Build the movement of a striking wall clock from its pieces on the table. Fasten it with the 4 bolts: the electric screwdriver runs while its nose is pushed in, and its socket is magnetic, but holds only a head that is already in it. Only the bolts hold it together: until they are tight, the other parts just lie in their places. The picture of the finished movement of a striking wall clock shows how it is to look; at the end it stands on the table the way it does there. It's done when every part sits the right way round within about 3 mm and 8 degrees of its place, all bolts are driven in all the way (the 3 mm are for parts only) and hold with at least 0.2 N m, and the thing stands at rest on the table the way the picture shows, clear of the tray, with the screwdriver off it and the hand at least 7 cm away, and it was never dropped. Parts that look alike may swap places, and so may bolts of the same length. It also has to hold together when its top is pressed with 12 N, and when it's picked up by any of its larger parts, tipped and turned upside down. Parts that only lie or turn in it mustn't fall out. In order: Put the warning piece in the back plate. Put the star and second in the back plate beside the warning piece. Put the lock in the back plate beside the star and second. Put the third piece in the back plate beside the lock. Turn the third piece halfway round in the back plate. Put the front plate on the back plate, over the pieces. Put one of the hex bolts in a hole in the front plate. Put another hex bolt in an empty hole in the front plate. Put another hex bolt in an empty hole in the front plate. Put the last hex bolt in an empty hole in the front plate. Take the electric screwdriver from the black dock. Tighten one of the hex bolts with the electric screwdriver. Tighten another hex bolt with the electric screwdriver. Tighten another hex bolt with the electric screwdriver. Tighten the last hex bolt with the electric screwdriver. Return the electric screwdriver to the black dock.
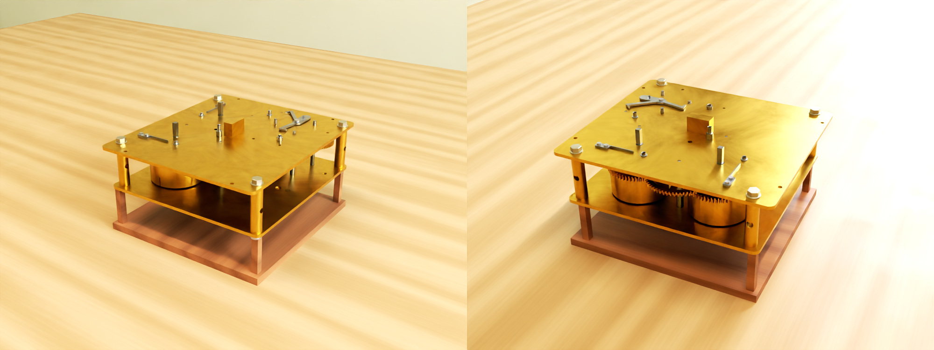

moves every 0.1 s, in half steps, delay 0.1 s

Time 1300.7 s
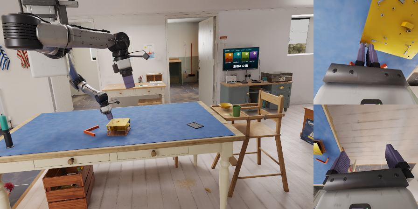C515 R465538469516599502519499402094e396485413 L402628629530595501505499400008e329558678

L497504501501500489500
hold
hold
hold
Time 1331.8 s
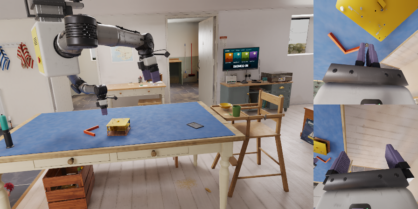C515 R489538499516599506541499409094e435485429 L397612607506600499534497406008e336565666

L504500468505534491500
L503502470505532491500
L502510467504528493500
L501518466503520495500
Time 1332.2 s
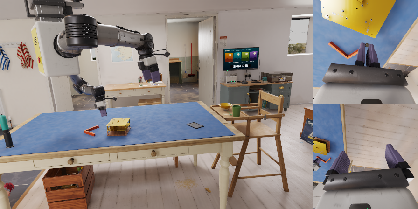C515 R489538499516599506541499409094e435485429 L398612599513599500507499400008e342566663

L502528476502512497500
L500540491e503504490
L502540501
L502530501
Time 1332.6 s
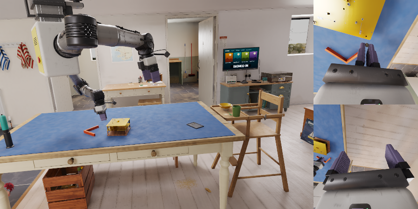C515 R489538499516599506541499409094e435485429 L398619596515599501502500400008e343568661

L500516500
hold
hold
L500500500
hold
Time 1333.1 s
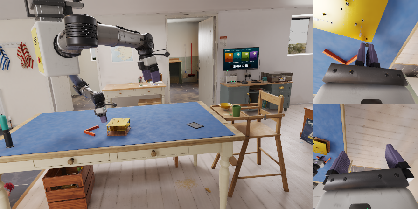C515 R489538499516599506541499409094e435485429 L399622596515599500502500400008e342568660

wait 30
L500504500
L500514500
L500518500
L500516500
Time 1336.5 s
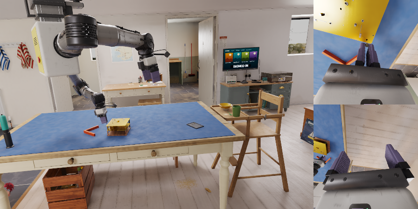C515 R489538499516599506541499409094e435485429 L399624596515599500502500400008e342568660

L500510500
L499508497
hold
L500504500502500501500
